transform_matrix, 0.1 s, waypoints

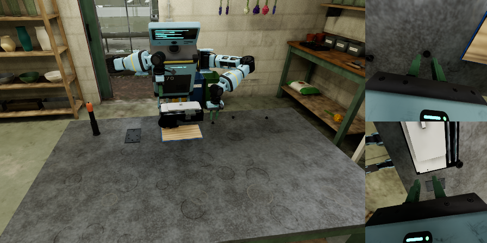R 501 -108 1040, 2 1 -100, 100 4 2, 31. L 448 251 810, 0 0 -100, 2 -100 0, 27. Base. Camera 1695 -89 1593, -84 8 -54, 10 100 0
right matrix: -0.037 0.999 0.024 0.501 0.999 0.037 0.006 -0.108 0.005 0.024 -1.000 1.040; gripper: 0.031
left matrix: 1.000 0.023 0.000 0.448 0.023 -1.000 -0.002 0.251 0.000 0.002 -1.000 0.810; gripper: 0.027
base: 0.000 0.000 0.000

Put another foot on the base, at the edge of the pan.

right matrix: -0.038 0.999 0.024 0.502 0.999 0.037 0.019 -0.108 0.018 0.024 -1.000 1.039
left matrix: 1.000 0.022 0.001 0.448 0.022 -1.000 -0.002 0.251 0.001 0.002 -1.000 0.794
